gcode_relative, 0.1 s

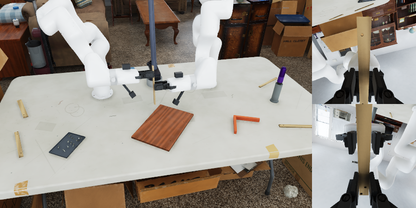R 365 -95 270, 0 100 0, -96 0 -26, 17. L 381 -48 211, 1 -100 -1, 97 0 26, 30. Camera 1471 -266 861, -81 15 -56, 18 98 0

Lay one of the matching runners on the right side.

T1 G91 G1 X0.0 Y0.0 Z0.0 A0.0 B0.0 C0.0 S0.4
T2 G91 G1 X0.0 Y0.0 Z0.0 A0.0 B0.0 C0.0 S0.4
